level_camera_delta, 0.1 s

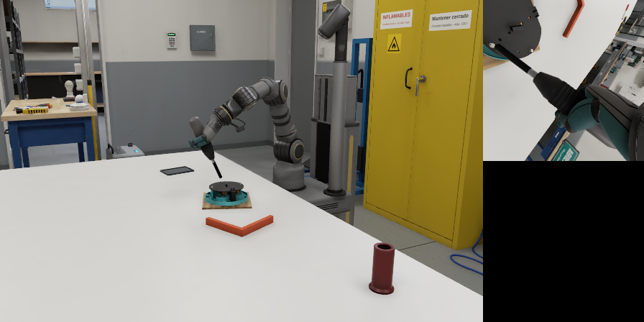R -158 268 1347, -81 50 31, -18 29 -94, 0, tips 14 38 101, 17 43 103, 4 32 101. Base. Camera 448, 0 23 97, 100 1 0

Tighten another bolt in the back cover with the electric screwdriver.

R501487500500500499500t508528482i499473481m500502502 B500500500
